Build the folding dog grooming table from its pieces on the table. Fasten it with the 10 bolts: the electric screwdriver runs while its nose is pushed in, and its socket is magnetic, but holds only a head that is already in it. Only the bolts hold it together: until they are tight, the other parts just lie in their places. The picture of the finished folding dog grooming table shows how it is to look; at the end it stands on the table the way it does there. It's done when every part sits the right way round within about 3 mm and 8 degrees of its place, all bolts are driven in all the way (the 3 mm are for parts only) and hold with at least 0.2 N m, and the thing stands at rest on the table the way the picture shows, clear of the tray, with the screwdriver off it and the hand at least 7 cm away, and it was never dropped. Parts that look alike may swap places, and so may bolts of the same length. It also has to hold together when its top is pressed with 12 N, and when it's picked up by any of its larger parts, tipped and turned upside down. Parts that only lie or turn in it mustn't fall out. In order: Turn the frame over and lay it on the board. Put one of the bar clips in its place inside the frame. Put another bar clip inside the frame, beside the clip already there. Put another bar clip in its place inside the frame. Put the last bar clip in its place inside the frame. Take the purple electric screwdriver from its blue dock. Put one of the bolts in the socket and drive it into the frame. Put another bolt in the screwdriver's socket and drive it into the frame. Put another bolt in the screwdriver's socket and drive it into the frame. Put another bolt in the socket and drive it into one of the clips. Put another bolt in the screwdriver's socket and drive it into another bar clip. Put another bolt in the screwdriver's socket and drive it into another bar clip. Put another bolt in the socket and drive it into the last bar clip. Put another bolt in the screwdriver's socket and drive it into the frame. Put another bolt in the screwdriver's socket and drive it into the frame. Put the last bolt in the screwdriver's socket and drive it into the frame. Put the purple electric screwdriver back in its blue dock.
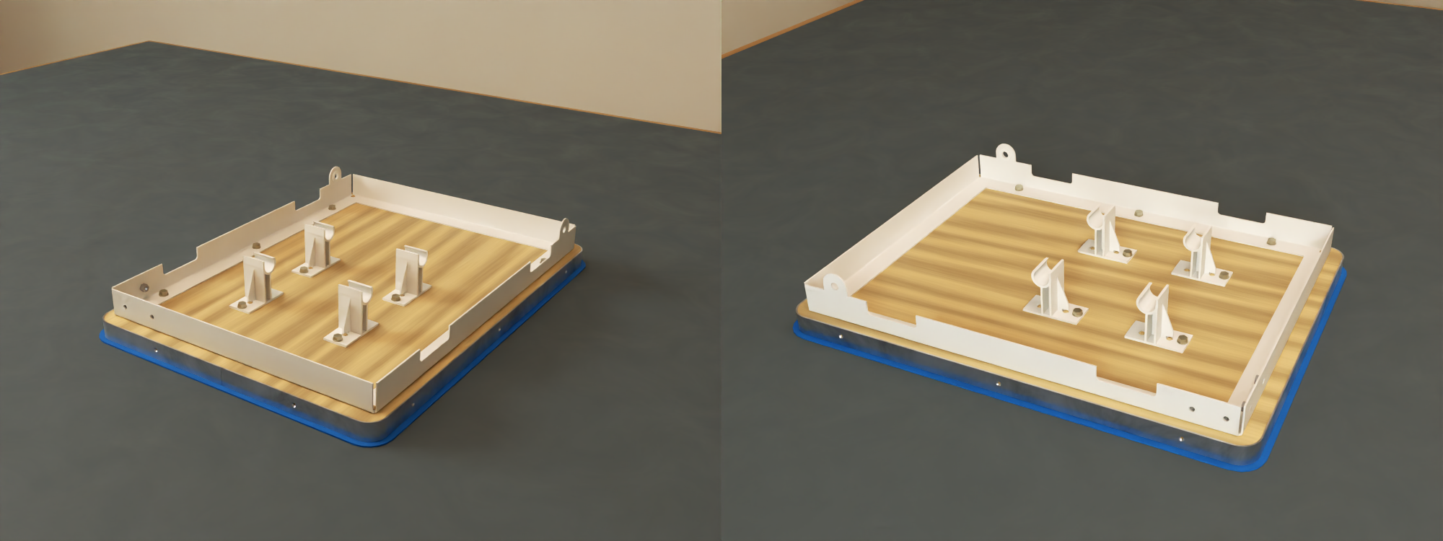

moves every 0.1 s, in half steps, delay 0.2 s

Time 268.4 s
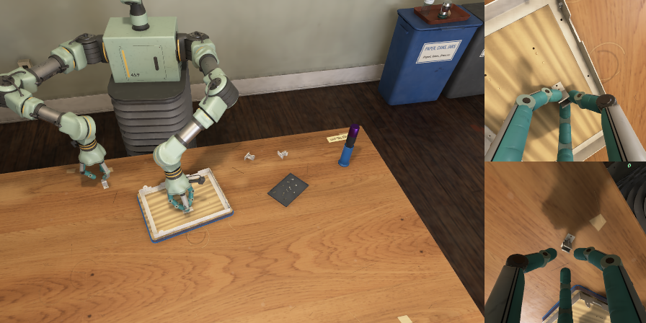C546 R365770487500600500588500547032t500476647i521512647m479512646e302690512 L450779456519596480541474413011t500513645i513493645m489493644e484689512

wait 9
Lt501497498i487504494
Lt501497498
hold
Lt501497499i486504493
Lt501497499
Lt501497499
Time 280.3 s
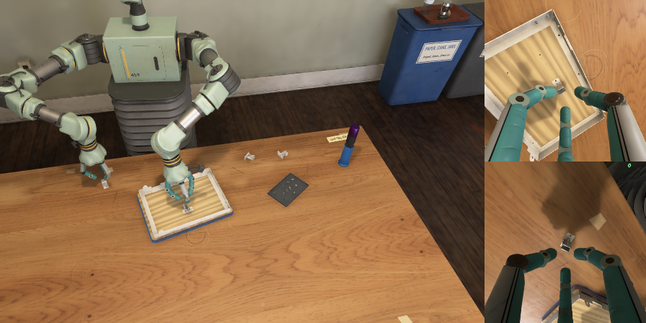C546 R366771487500600500588500547032t500476647i521512647m479512646e303690512 L451764456519596480541474413033t500525647i521488647m478488647e486678514

B493558512
B493563513
B493562512
B493557512
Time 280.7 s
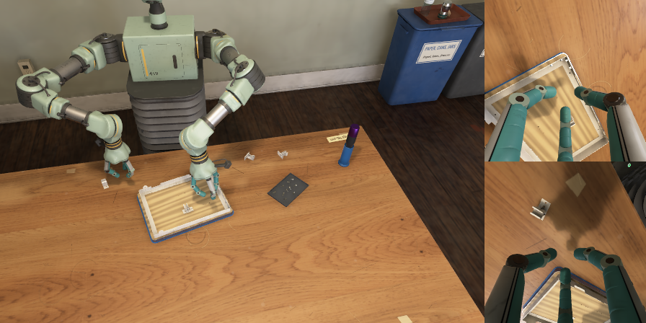C546 R391770490500600500587500550032t500476647i521512647m479512646e324690512 L477764462519596481544474414033t500525647i521488647m478488647e507678520

B494549510
B496537508
B498523504
B499511502
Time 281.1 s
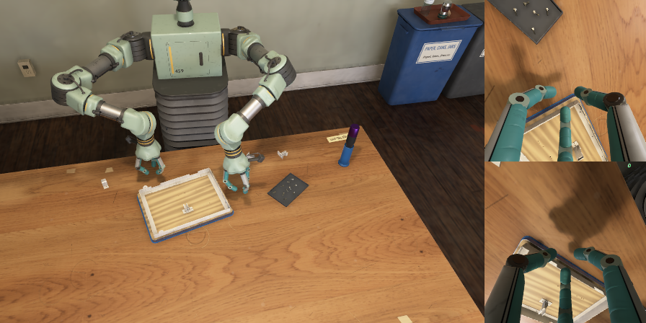C546 R417770494499600500585501552032t500476647i521512647m479512646e350690515 L503764468520596481547474415033t500525647i521488647m478488647e532678527

B499512502
B499524505
B498540507
B498552509
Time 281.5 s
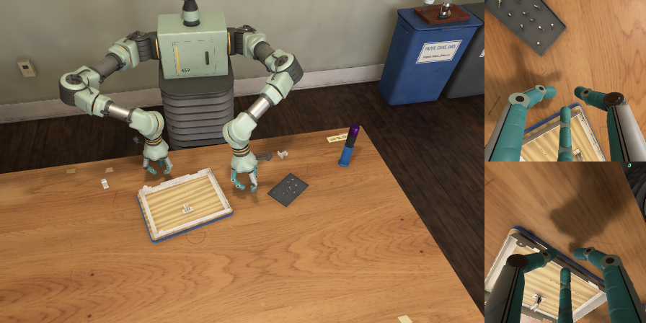C546 R422771495501600500585499553032t500476647i521512647m479512646e358691515 L509764470521596482547474416033t500525647i521488647m478488647e540678530

B497560511
B497564512
B497562511
B498556510
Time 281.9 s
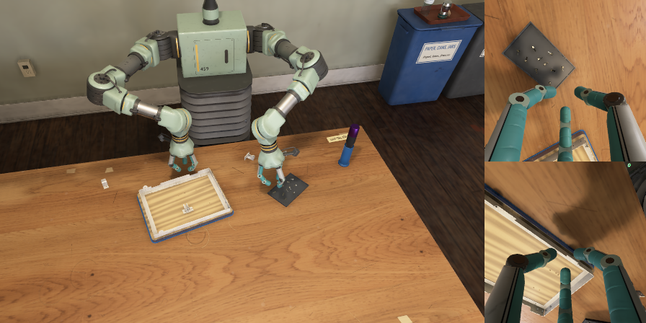C546 R449770499499600500583501555032t500476647i521512647m479512646e380690516 L537764476520596482550474417033t500525647i521488647m478488647e562678536

B498546508
B498533506
B499518504
hold
